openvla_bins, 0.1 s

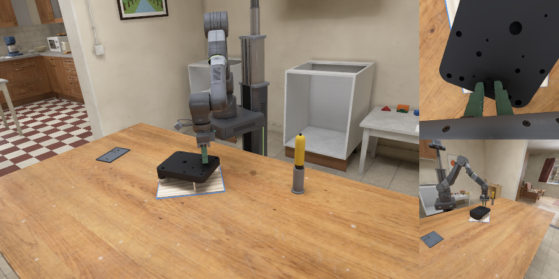R -18 74 1132, 8 91 40, -7 -40 91, 16. Base. Camera 630, -8 -91 -40

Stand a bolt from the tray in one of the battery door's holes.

128 121 125 128 128 128 37 128 128 128
